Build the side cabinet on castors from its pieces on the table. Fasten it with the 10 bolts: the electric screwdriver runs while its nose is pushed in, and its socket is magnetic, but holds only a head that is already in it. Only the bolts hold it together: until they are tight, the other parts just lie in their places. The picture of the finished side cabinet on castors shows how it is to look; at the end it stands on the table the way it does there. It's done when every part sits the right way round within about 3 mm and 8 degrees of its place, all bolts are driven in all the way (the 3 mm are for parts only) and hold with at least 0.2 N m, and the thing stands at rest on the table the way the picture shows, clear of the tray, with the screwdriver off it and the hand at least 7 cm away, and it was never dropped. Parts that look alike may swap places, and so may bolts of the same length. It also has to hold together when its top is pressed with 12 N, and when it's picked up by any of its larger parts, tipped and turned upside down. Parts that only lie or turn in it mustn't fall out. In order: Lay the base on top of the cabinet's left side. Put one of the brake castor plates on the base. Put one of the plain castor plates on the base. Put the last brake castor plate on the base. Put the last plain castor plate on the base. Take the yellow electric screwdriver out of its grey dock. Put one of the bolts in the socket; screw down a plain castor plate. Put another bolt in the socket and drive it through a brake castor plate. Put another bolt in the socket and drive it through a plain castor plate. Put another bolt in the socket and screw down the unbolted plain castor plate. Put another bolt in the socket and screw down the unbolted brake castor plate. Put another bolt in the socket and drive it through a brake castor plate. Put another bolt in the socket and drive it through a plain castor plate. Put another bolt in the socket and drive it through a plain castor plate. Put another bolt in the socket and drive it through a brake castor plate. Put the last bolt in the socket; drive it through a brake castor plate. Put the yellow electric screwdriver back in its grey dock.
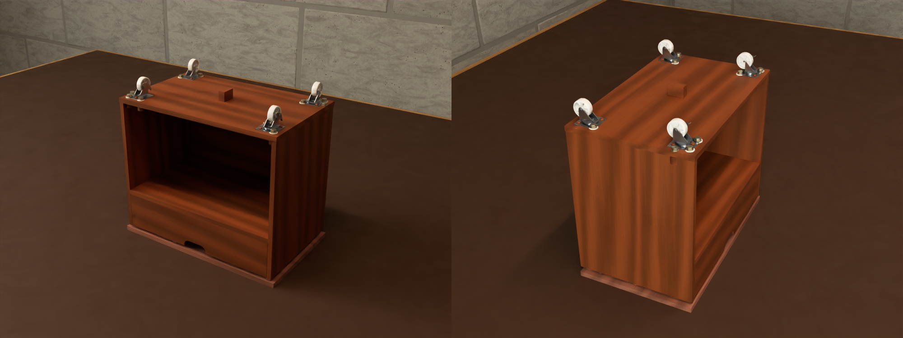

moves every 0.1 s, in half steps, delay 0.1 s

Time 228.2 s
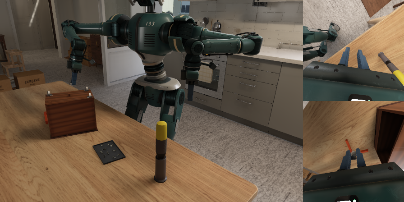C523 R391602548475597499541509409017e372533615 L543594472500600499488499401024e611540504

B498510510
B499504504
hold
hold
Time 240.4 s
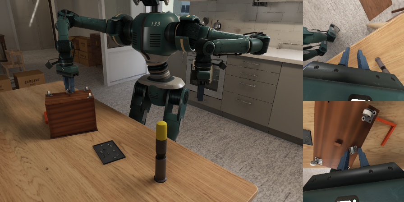C523 R397601517500600500416500554023e379518584 L552594472500600499492499400024e618540505

hold
hold
hold
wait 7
R500488500
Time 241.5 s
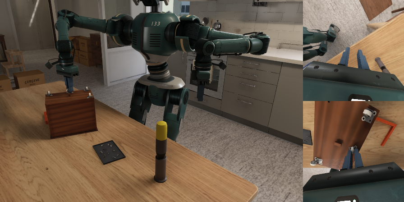C523 R397601516500600500416500554008e379518584 L552594472500600499492499400024e618540505

R501472498500498500500
R497460491500484500500
R490454480500468500500
R476460458500452500500
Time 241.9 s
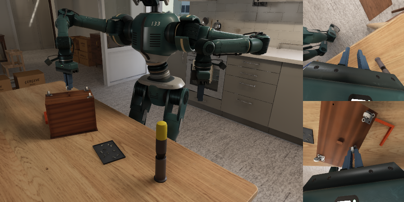C523 R397596516500600500413500550008e379516585 L552594472500600499492499400024e618540505

R464468437500442500500
R462482424500438500500
R461494420500436500500
R463508422500436500500
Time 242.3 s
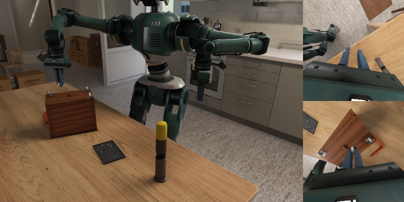C523 R390589503500600500401500511008e381516576 L552594472500600499492499400024e618540505

R466522430499440502500
R477532454497454501500
R488534479497468501500
R496528494497484501500
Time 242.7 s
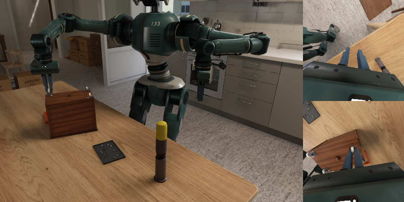C523 R383592489500600501405501469008e387522562 L552594472500600499492499400024e618540505

R498518499
R498510499500498500500
R498504499
hold
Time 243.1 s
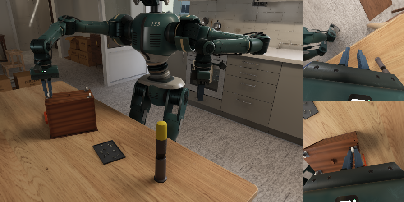C523 R382597489500600500408500461008e387525561 L552594472500600499492499400024e618540505

hold
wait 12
R501502496
R505504491
R506508487
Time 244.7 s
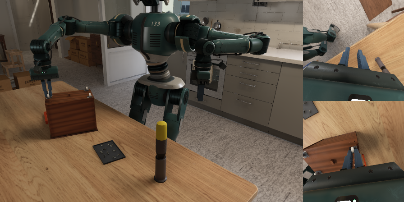C523 R382597488500600500408500461008e387525561 L552594472500600499492499400024e618540505

R503510484
R502512488
R503512492
R501510496
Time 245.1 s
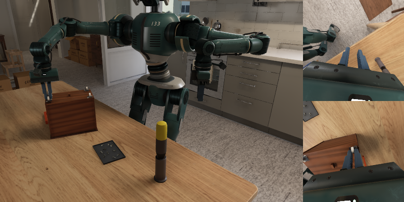C523 R383600485500600501408500461008e389527558 L552594472500600499492499400024e618540505

R500508500
R498506499
R498504499
hold
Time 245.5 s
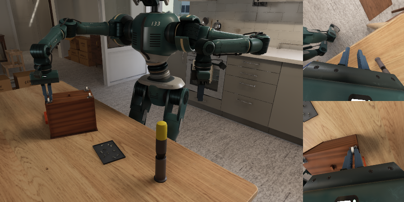C523 R383601485500600500408500461008e389528557 L552594472500600499492499400024e618540505

R498504499
R497504501
Re501494498
R499504504
hold
R501504503
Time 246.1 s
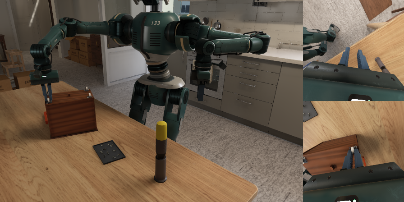C523 R383601485500600500408500461008e389527557 L552594472500600499492499400024e618539505

R502504501
hold
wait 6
R499504502502500501516
hold
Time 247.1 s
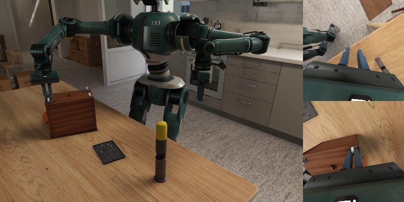C523 R383601485500600500408500461008e389527557 L552594472500600499492499400024e618539505

hold
hold
hold
R500494500
R500486500
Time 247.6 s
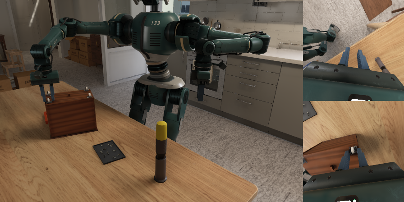C523 R383602485499600501408500461024e389527557 L552594472500600499492499400024e618539505

R499476502
R497468503
R498468506
R499478508
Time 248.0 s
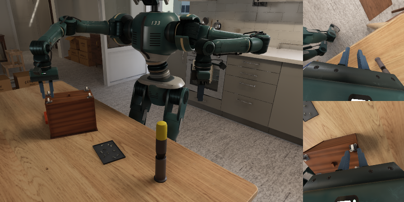C523 R383597486499600501408500461024e389525558 L552594472500600499492499400024e618539505

R497488508
hold
hold
R500500500
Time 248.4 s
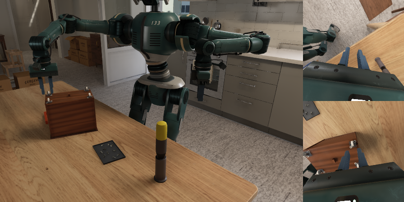C523 R383593487499600501408500461024e388523560 L552594472500600499492499400024e618539505

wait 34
R500498500
R500490500
R500478500
R501462498
R501456498
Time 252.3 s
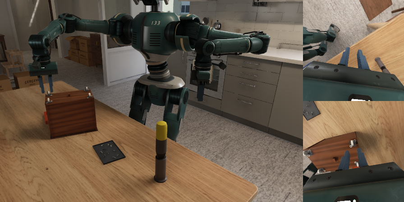C523 R382591487499600501408500461024e388522560 L552594472500600499492499400024e618539505

R502464501
R502478501
R500490500
hold
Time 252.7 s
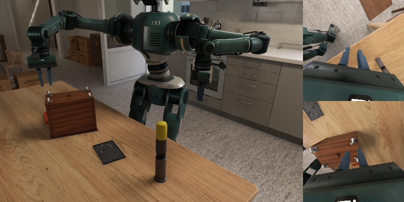C523 R383584487500600501408500461024e388518561 L552594472500600499492499400024e618539505

hold
R500500500
hold
B500503502
B500509506
B501517511
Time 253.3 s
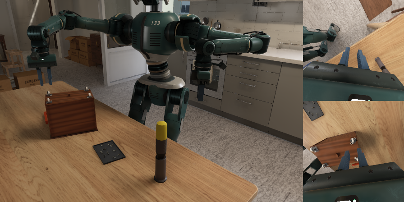C523 R383583487500600501408500461024e389518560 L552594472500600499492499400024e619539505

R503500499500500500500 B501524515
R503500499 B501529518
B501531520
B501532521
